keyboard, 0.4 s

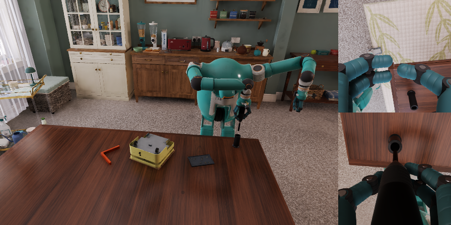R 478 695 1294, 0 100 6, -100 0 -3, 22, tips 0 -20 145, 12 21 147, -12 16 147. L 839 650 1304, 0 100 0, -27 0 -96, 6, tips 0 12 129, 12 -11 131, -12 -11 131. Base. Camera 922, 0 46 89, 100 -1 0

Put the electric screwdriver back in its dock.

R> f30 s2 x15
